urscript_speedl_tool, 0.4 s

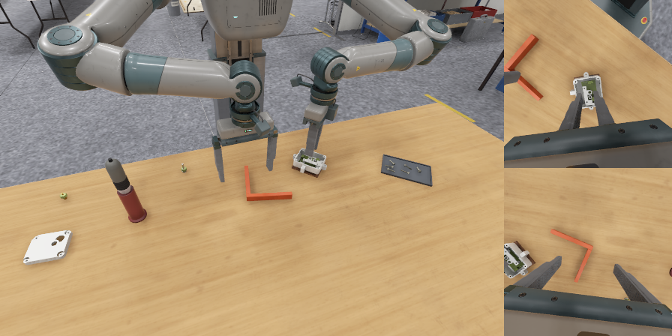R -15 502 519, 0 100 0, -95 0 -32, 128. L 188 514 632, -1 100 -1, 50 1 87, 28. Base. Camera 589, 0 69 73, 100 0 0

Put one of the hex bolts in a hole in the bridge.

speedl(in_tool([0.000, 0.000, 0.000, 0.00, 0.00, 0.00]), a=5) # right
rq_move(0) # right
speedl(in_tool([-0.003, 0.001, -0.006, 0.00, 0.00, 0.02]), a=5) # left
rq_move(216) # left
set_base([0.000, 0.000, 0.000])
